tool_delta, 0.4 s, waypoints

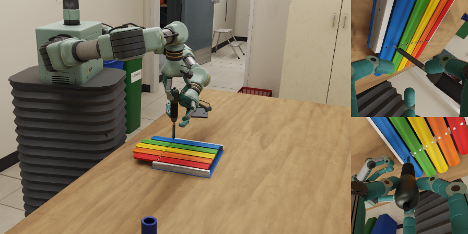R 4 439 1456, 0 99 14, -99 2 -14, 28, tips 0 -25 144, 18 9 143, -18 10 143. L 24 560 1513, -39 59 -71, 62 -40 -67, 49, tips 0 33 134, 28 -17 134, -28 -16 134. Base. Camera 1421, 1 34 94, 100 -2 0

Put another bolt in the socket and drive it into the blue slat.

R503507500500500500486t499516493i486493493m516489490 L500500500500500500499t500500500i500500500m500500500 B500500500
